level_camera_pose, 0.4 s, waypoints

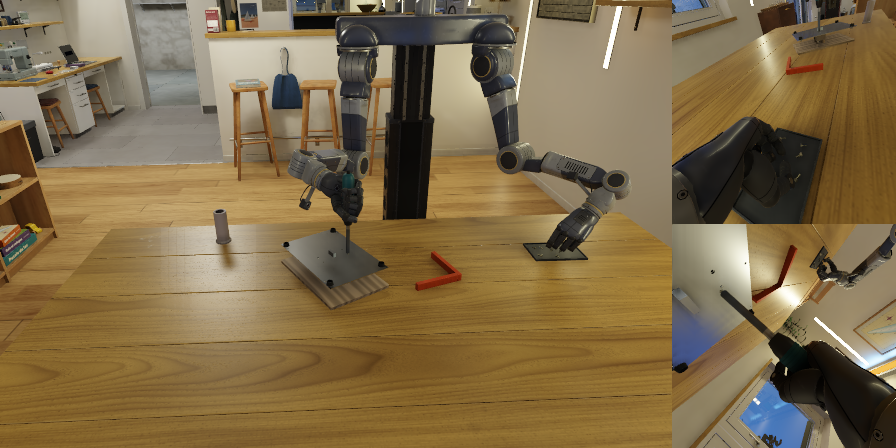R 29 473 1003, 11 12 -99, 96 24 14, 0, tips 35 63 103, 20 37 69, 5 36 69, -9 31 66, -21 29 64. L 612 658 1167, -29 92 28, 72 1 70, 2, tips 17 -34 107, 18 -60 108, 6 -43 74, -10 -40 66, -21 -39 60. Base. Camera 677, -1 44 90, 100 2 0
R507618501511512401596524514000t500500500i500500500m500500500r500500500l500500500 L653664542471592528572501570002t500500500i500500500m500500500r500500500l500500500 B500500500

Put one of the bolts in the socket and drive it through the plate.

R507620501511512401596523514000t499502499i501508490m500507488r498511483l498511482 L653665542471592528572501570002i499500500
